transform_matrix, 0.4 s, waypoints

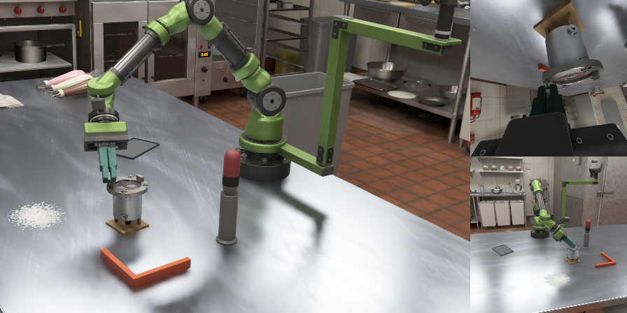R 512 101 123, 24 70 -67, -94 33 0, 6. Camera 1037 1230 657, -57 -74 -36, -81 59 6
matrix: -0.225 -0.943 0.245 0.512 -0.632 0.332 0.700 0.101 -0.742 0.003 -0.670 0.123; gripper: 0.006

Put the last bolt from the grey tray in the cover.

matrix: -0.209 -0.943 0.259 0.510 -0.596 0.332 0.731 0.101 -0.776 -0.002 -0.631 0.123; gripper: 0.000
